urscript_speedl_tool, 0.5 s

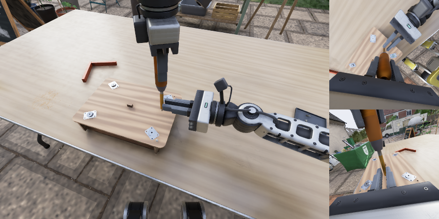R 9 331 276, -94 12 31, 31 0 95, 12. L -9 215 283, 0 100 0, 17 0 -99, 30. Base. Head 0 52. Camera 449, 0 79 62, 100 0 0

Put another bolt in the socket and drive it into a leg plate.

speedl(in_tool([0.122, 0.031, -0.132, -0.12, -0.29, 0.70]), a=5) # right
rq_move(228) # right
speedl(in_tool([0.058, -0.068, -0.013, 0.00, 0.00, 0.00]), a=5) # left
rq_move(254) # left
set_base([0.000, 0.000, 0.000])
set_head([0.00, 0.00])
